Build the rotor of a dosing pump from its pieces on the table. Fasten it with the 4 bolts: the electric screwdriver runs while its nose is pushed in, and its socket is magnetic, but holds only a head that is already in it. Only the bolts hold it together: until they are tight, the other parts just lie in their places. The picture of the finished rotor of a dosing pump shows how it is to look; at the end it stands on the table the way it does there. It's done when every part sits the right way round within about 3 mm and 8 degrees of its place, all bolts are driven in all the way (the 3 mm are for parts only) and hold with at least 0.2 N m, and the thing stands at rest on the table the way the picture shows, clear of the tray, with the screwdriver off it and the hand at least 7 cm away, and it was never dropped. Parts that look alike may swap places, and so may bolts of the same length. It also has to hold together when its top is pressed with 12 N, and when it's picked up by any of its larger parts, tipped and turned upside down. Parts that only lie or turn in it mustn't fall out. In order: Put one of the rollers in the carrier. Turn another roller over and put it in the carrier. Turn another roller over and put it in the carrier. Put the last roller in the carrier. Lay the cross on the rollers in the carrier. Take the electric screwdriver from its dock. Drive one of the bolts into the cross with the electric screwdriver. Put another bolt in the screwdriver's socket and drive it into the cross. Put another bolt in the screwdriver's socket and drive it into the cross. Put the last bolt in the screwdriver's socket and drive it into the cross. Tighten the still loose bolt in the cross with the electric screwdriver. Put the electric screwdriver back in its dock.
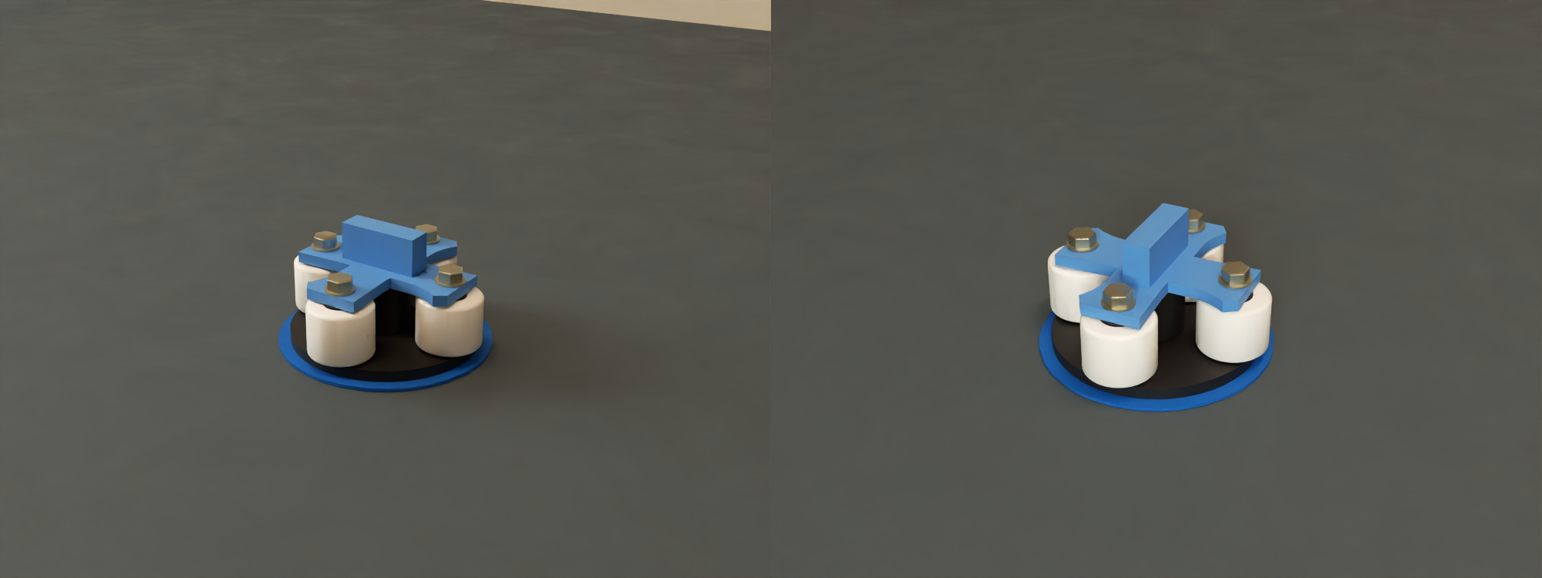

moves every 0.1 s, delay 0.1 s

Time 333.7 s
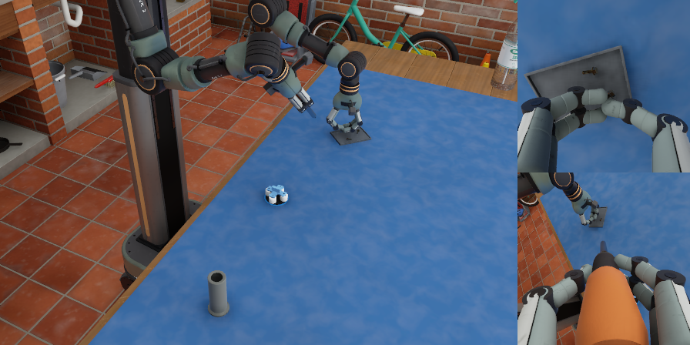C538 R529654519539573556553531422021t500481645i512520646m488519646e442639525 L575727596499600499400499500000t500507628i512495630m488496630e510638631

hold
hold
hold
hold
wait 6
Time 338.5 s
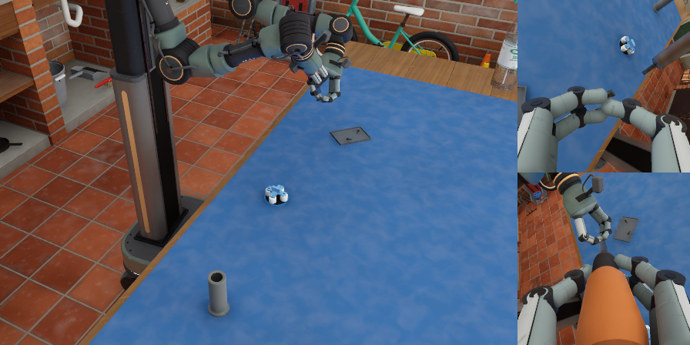C538 R540654551527573563568532434021t500481645i512520646m488519646e454639540 L551691583471569434420445477000t500506629i512495630m488497630e494639649

hold
hold
hold
hold
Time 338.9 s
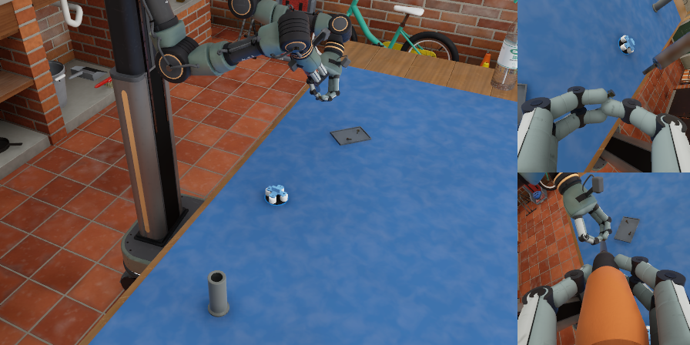C538 R540654552527573563568531434021t500481645i512520646m488519646e454639541 L550691583471569434420445477000t500506629i512495630m488497630e494639650

hold
hold
hold
hold
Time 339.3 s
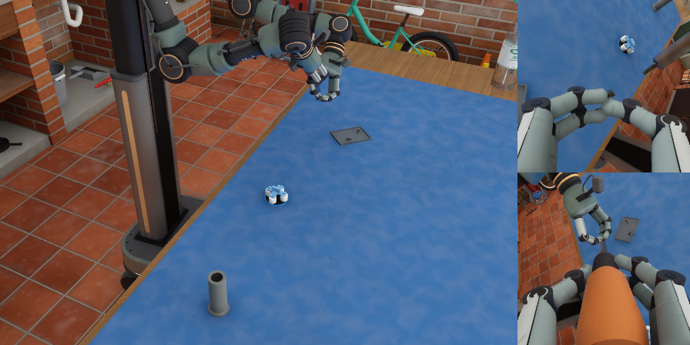C538 R540654552527573563568531434021t500481645i512520646m488519646e454639541 L550691583471569434420445477000t500506629i512495630m488497630e494639650

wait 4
Rt500523489
hold
hold
hold
